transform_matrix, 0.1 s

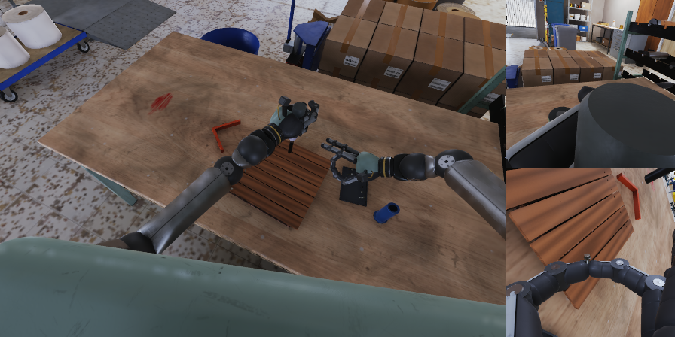R 549 -198 122, 22 82 -53, 57 34 75, 0, tips 0 -10 128, 23 85 142, 0 4 130, -23 86 142. L 630 -94 313, 77 -64 4, -64 -77 3, 0, tips 0 -3 137, 23 31 54, 0 16 78, -23 34 49. Base. Camera 122 7 768, 51 7 -86, 14 -99 0
right matrix: -0.794 0.567 0.222 0.549 0.469 0.337 0.816 -0.198 0.388 0.752 -0.533 0.122; gripper: 0.000; thumb: 0.000 -0.010 0.128; index: 0.023 0.085 0.142; middle: 0.000 0.004 0.130; ring: -0.023 0.086 0.142
left matrix: -0.010 -0.641 0.767 0.630 0.054 -0.767 -0.640 -0.094 0.998 0.035 0.043 0.313; gripper: 0.000; thumb: 0.000 -0.003 0.137; index: 0.023 0.031 0.054; middle: 0.000 0.016 0.078; ring: -0.023 0.034 0.049
base: 0.000 0.000 0.000

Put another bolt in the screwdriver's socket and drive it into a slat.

right matrix: -0.588 0.765 0.263 0.555 0.469 0.057 0.881 -0.182 0.659 0.642 -0.392 0.133; thumb: 0.000 -0.007 0.127; middle: 0.000 -0.001 0.127
left matrix: -0.004 -0.639 0.769 0.634 0.050 -0.768 -0.638 -0.117 0.999 0.035 0.035 0.327; thumb: 0.000 -0.018 0.131; index: 0.022 -0.010 0.021; middle: 0.001 -0.012 0.019; ring: -0.022 -0.012 0.019
